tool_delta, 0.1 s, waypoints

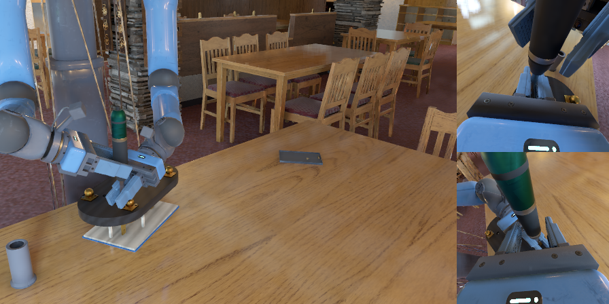R -213 360 786, 76 46 46, 46 11 -88, 50. L -224 438 777, -40 39 -83, -91 -7 41, 14. Base. Camera 573, 1 38 92, 100 -3 0

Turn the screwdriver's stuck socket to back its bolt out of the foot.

R500500500500500500510 L500499502500500501509 B500500500
